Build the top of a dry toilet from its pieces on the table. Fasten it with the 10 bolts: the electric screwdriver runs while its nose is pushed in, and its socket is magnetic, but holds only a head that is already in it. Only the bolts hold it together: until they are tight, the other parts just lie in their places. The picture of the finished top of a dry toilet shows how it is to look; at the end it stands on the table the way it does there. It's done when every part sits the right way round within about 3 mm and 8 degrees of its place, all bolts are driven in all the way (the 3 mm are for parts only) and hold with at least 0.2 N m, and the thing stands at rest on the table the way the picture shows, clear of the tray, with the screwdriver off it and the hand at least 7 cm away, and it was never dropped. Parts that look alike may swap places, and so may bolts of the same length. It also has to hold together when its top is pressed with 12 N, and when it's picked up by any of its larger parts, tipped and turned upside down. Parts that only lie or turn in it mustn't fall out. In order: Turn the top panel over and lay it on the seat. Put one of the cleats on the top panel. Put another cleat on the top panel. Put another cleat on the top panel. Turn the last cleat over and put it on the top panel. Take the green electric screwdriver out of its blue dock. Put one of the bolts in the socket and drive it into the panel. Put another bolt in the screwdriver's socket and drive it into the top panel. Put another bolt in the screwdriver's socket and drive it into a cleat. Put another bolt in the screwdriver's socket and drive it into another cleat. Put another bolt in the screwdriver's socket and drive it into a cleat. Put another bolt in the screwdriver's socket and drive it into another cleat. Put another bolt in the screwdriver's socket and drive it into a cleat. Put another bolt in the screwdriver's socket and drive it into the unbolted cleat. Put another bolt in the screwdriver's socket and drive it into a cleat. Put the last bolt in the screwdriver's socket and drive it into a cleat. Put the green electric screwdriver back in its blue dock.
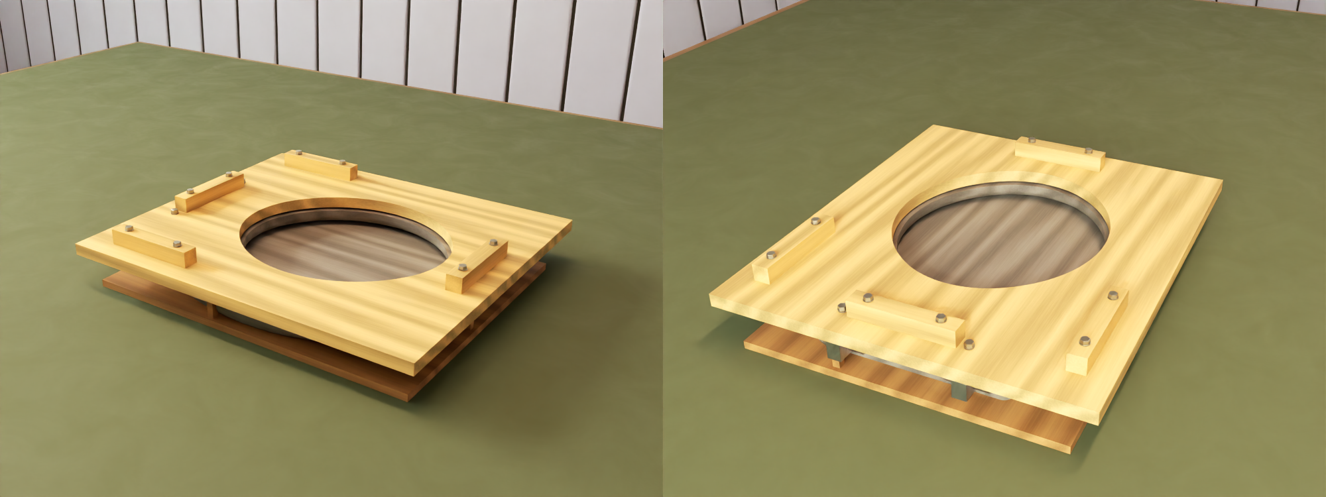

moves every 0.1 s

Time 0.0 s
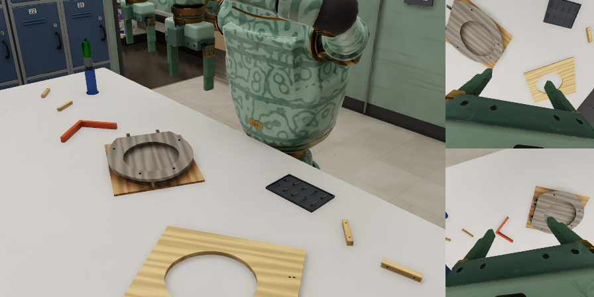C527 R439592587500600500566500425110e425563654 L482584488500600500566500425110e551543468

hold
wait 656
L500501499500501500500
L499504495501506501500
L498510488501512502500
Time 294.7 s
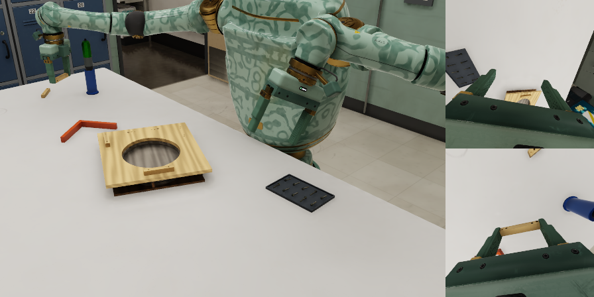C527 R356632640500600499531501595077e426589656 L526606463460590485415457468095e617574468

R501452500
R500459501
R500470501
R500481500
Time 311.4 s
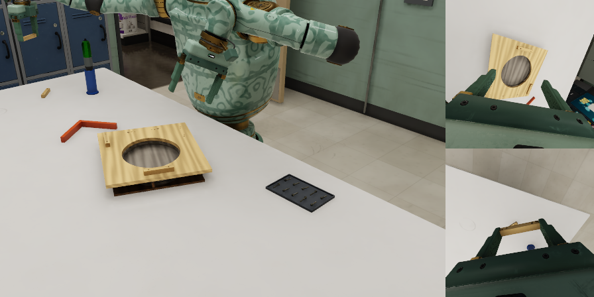C527 R311613697500600499532501595077e379581712 L479606520460591486415458468095e571575524

R519495480497507503500 L484499514509497501500
R526494472496510503500 L478499519512496501500
R531493466496512504500 L474499522515496501500
R534492463495513504500 L472498524516495501486
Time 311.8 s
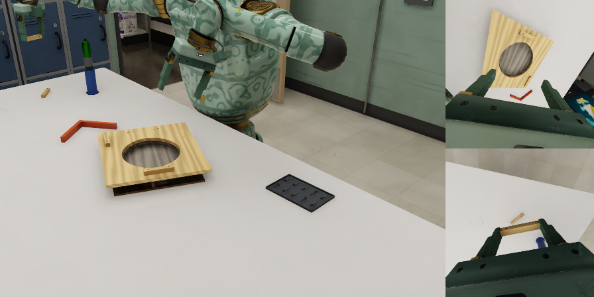C527 R320611687494600496542506591077e383582721 L472606527459591497418462458095e561577519

R535491463494513503500 L471497525517495501500
R535491463494513503500 L471497526517495501468
R534491463494513503500 L472496526517495500500
R535490463493513503500 L472495525517495499478
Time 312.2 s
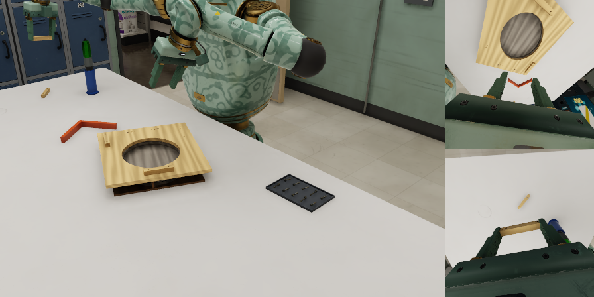C527 R335607670486599491559516579077e386580726 L459605538459589519422476443050e548580515

R535490463493512503500 L472495525517495499500
R535490463493512503500 L472495525517496499500
R534490463493512503500 L472494524516496498500
R534490463493513503500 L472493524516496497500
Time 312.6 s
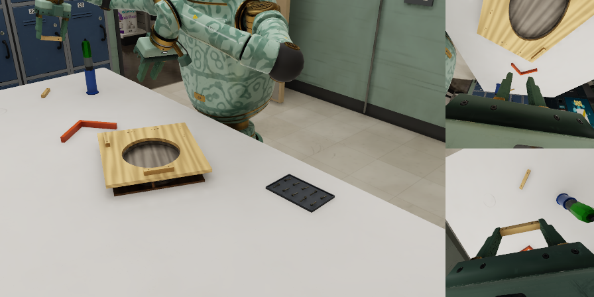C527 R349603655478597485571526565077e385579724 L447602549460584537425493434030e535582514

R534490463492513503500 L472493524516496496500
R534490462492512502500 L473492524517496496503
R534490462492512502500 L474492524517496496500
R534490462492512502500 L474492524517496496497
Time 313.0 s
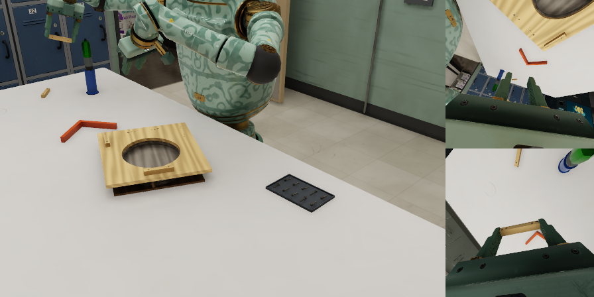C527 R363600639471594480580535548077e380579715 L436599559463576554430515431033e522583514

R534490462492512503500 L474492524516497495500
R534491463492511502500 L474491523516497495500
R535491463491511502500 L474491522516497494500
R535490464491511502500 L475491522516498494500
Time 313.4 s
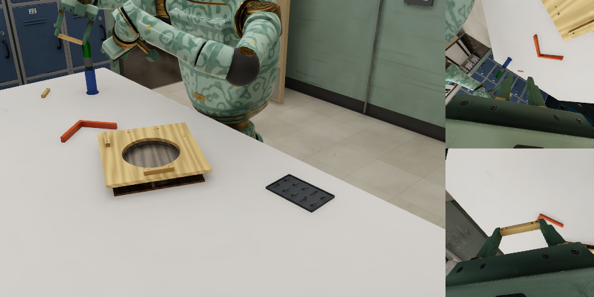C527 R377596623464590475586542530077e375574700 L425596569466564569435537434028e509585517

R534489464491511502500e495482455 L475491522516498493500
R533490466491511501500 L475491521516498493500
R530491469491510501500 L475490521515499493500
R524493475493507501500 L475490521515500492500
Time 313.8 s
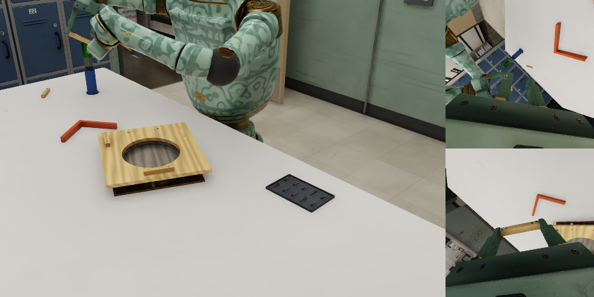C527 R388593611458586472587547512077e374565682 L415593576471553580440555442028e497587522

R516495483495505500500 L474489521515500492500
R509497491 L474489520515500492500e468513521
R504498497 L474489520515500491500e467518525
L477492521513500492500e470517527
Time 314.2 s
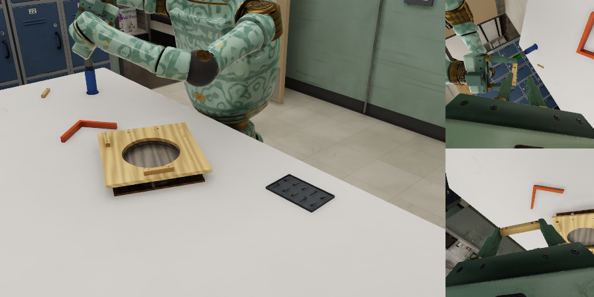C527 R394591604455584470588548504077e375562676 L403588586478536591449575458028e483591531

L481493522511500493500e475513525
L486496522507500496500e481512522
L490501521504500498500e486513518
R501499500 L494502517502500499500e491512514
